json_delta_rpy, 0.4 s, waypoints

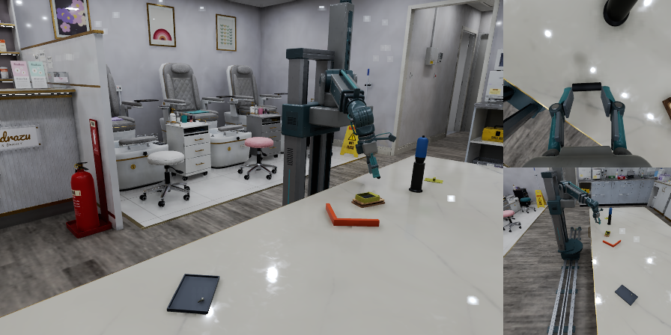R 441 -303 53, 22 18 -96, 65 -76 0, 48. Base. Camera 1039 -1548 425, -70 66 -27, 69 73 0

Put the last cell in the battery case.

{"arm": {"position": {"x": 4.9, "y": -17.9, "z": 4.5}, "rotation": {"roll": -1.7, "pitch": 2.2, "yaw": -25.1}, "grip": 0.45}, "base": {"forward": 0.0, "left": -0.3, "turn_left": 0.0}}
